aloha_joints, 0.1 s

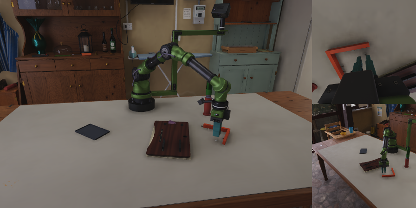R joints -27 54 11 64 -30 73 -36, 464 303 40, 1 1 -100, 81 -59 0, 15. Camera 1257 -93 507, -92 14 -36, 15 99 0
[-0.477, 0.938, 0.187, 1.125, -0.523, 1.280, -0.625, 0.16]

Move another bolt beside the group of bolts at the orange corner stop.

[-0.526, 0.975, 0.180, 1.019, -0.545, 1.366, -0.631, 0.20]
